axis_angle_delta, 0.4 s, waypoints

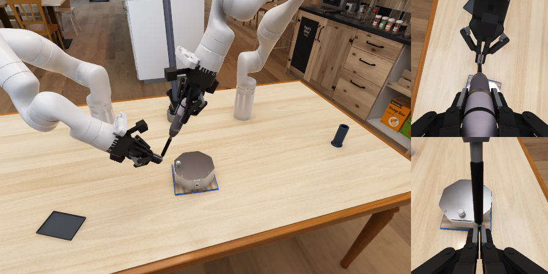R 447 -154 922, 0 76 -65, 100 -2 -2, 1. L 449 -57 1074, -1 -43 -90, -99 -15 8, 32. Camera 1028 -170 1438, -76 24 -61, 28 96 2

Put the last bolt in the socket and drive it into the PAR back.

right position: 0.1 0.2 0.4; gripper: 0.0
left position: 0.0 0.0 0.1; rotation: 0.01 0.42 0.91 21.9; gripper: 2.2
